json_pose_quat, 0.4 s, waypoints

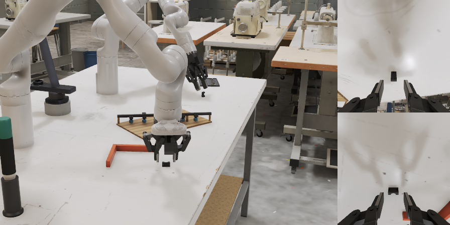R 563 -336 801, -13 33 -94, -93 -38 0, 42. L 466 429 813, 45 -22 -87, 44 90 0, 42. Camera 946 -1486 1326, -30 90 -31, 95 32 1
{"right": {"position": [0.563, -0.336, 0.801], "rotation": [0.100, -0.817, 0.548, 0.147], "gripper": 0.042}, "left": {"position": [0.466, 0.429, 0.813], "rotation": [0.251, 0.218, 0.941, -0.058], "gripper": 0.042}}

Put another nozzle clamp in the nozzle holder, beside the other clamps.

{"right": {"position": [0.568, -0.346, 0.797], "rotation": [0.234, -0.756, 0.507, 0.341]}, "left": {"position": [0.466, 0.428, 0.813]}}
